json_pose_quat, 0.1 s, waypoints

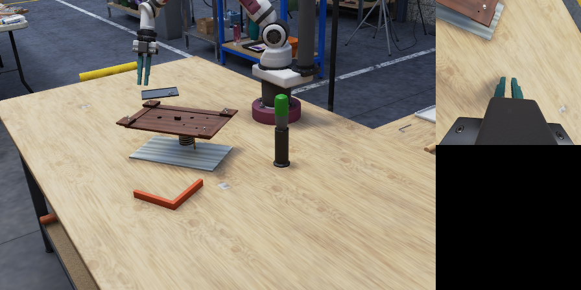R 372 -270 141, 31 20 -93, 76 -64 12, 12. Camera 957 1205 667, -45 -77 -45, -84 53 -6
{"arm": {"position": [0.372, -0.270, 0.141], "rotation": [0.022, -0.886, -0.424, -0.188], "gripper": 0.012}}

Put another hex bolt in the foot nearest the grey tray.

{"arm": {"position": [0.329, -0.330, 0.115], "rotation": [-0.061, -0.818, -0.563, -0.103]}}
